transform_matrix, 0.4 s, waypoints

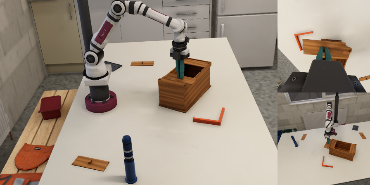R 422 -112 212, 1 -1 -100, -85 52 -1, 7. Camera 363 -1603 975, -8 87 -49, 100 5 -8
matrix: -0.523 -0.853 0.005 0.422 -0.853 0.523 -0.010 -0.112 0.006 -0.010 -1.000 0.212; gripper: 0.007

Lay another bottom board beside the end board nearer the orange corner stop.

matrix: -0.515 -0.857 0.004 0.427 -0.857 0.515 -0.002 -0.016 -0.001 -0.005 -1.000 0.205; gripper: 0.000
